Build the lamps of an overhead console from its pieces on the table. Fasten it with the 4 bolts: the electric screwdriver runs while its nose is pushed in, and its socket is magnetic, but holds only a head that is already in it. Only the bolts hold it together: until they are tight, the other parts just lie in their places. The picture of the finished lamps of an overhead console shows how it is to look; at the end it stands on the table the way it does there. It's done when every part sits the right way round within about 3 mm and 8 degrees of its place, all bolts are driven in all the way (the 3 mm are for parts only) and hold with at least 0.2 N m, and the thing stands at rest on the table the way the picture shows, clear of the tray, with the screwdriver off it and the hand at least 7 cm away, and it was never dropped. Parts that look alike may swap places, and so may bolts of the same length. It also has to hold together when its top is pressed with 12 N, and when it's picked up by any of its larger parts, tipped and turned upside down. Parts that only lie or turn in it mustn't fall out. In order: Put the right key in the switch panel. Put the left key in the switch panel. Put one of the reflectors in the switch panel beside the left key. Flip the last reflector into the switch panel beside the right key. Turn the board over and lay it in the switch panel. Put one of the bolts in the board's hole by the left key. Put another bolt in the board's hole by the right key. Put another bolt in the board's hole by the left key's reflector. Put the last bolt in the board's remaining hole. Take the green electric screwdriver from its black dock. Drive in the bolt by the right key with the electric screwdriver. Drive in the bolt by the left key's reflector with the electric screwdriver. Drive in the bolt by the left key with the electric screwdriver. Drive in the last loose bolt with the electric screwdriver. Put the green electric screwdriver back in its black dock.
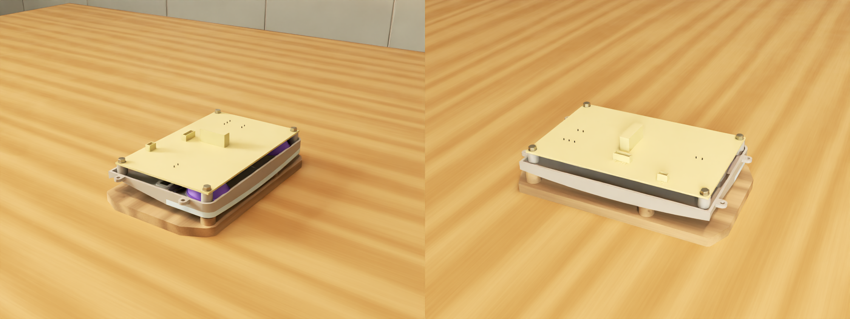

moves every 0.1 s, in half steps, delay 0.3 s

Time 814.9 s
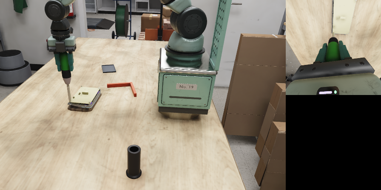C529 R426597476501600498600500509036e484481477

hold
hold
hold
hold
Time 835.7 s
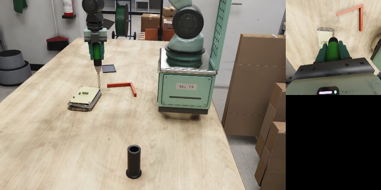C529 R454596507501600500600499509036e498470495

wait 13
R500502500
R500504500
R500504500
R500504498
R500504500
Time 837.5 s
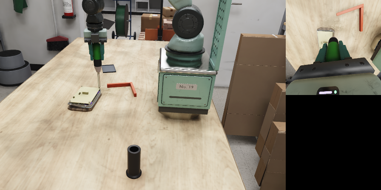C529 R454597507501600500600499509036e498470495

R500498500
hold
hold
hold
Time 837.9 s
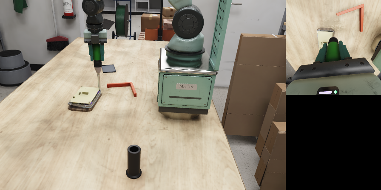C529 R454597507501600500600499509036e497471495

hold
hold
hold
hold
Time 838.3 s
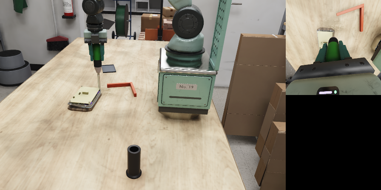C529 R454597507500600500600500509036e497470495

hold
hold
hold
hold
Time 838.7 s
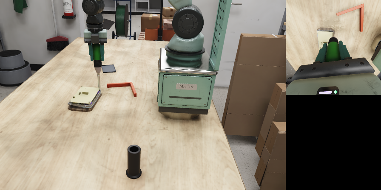C529 R454597507501600500600499509036e497470495

hold
hold
hold
hold
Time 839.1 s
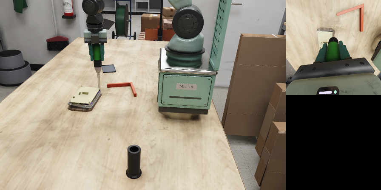C529 R454597507501600500600499509036e497470495

hold
hold
hold
hold
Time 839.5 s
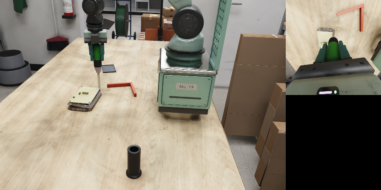C529 R454597507501600500600499509036e497470495

hold
R500500502
hold
R498500502
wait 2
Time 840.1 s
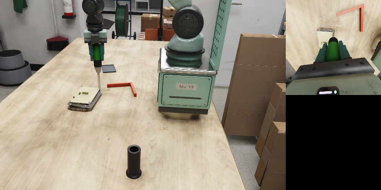C529 R454597507501600500600499509036e497471495

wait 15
R500500500
hold
R500502500
hold
R500498500500500500500
hold
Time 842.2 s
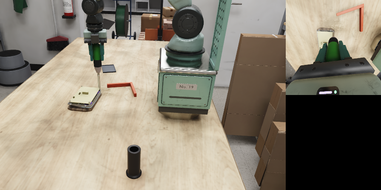C529 R454597507501600500600499509036e497471496

hold
hold
hold
hold
